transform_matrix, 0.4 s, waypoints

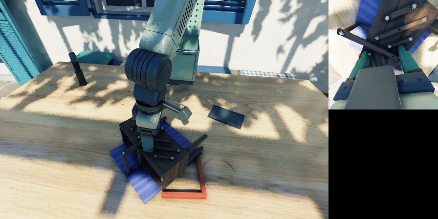R 526 -12 131, -3 -2 -100, -100 5 3, 72. Camera 816 61 502, -74 -9 -66, -14 99 1
matrix: -0.053 -0.998 -0.029 0.526 -0.998 0.054 -0.022 -0.012 0.023 0.028 -0.999 0.131; gripper: 0.072

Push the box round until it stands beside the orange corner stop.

matrix: -0.080 -0.996 -0.041 0.525 -0.997 0.081 -0.010 -0.008 0.013 0.040 -0.999 0.126; gripper: 0.064
